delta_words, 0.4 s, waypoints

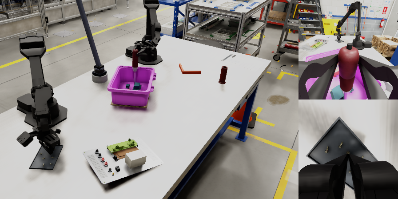R -402 837 925, -1 100 -2, 74 -1 -67, 2. L -62 632 1558, -63 20 -75, -77 1 64, 35. Camera 852, 2 52 86, 100 -3 0

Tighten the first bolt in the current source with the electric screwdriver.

R close 2 L right 0 tipaway 0 close 10
